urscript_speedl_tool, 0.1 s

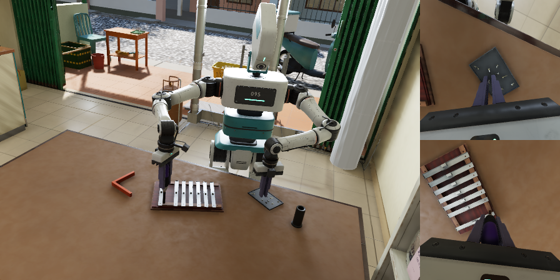R -118 813 1132, 0 100 -1, -48 -1 -88, 31. L 336 911 1243, 0 100 0, 98 0 21, 10. Base. Camera 1703, 4 46 89, 100 -9 0

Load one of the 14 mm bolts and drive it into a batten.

speedl(in_tool([0.000, 0.007, -0.020, 0.00, 0.00, 0.00]), a=5) # right
rq_move(214) # right
speedl(in_tool([0.000, 0.000, 0.000, 0.00, 0.00, 0.00]), a=5) # left
rq_move(235) # left
set_base([0.000, 0.000, 0.00])
